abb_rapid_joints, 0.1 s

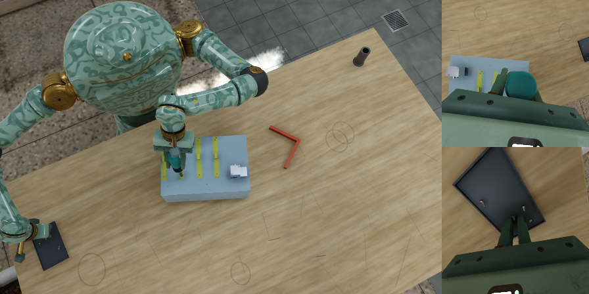R joints 46 76 -29 92 114 -112 -116, 479 -521 15, 0 0 -100, -31 -95 0, 11. L joints 123 21 -71 105 126 -115 93, 525 12 301, 41 -23 -88, -50 -87 -1, 33. Torso joints 173. Base. Camera 863 8 1384, -29 13 -95, 43 90 0
T_ROB_R: MoveAbsJ [46.4,75.7,-29.3,92.5,114.3,-111.9,-116.1], vmax, fine, tool0;
T_ROB_R: g_MoveTo 11.1;
T_ROB_L: MoveAbsJ [123.0,21.3,-71.1,104.7,125.9,-114.9,92.9], vmax, fine, tool0;
T_ROB_L: g_MoveTo 33.5;
Set_torso [172.8];
Set_base [0.0,0.0,0.0];

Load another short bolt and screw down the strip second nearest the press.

T_ROB_R: MoveAbsJ [46.2,75.8,-29.3,92.5,114.3,-111.7,-116.1], vmax, fine, tool0;
T_ROB_R: g_MoveTo 14.1;
T_ROB_L: MoveAbsJ [123.1,21.3,-71.1,104.7,126.0,-114.9,93.0], vmax, fine, tool0;
T_ROB_L: g_MoveTo 0.5;
Set_base [-0.1,0.0,0.0];
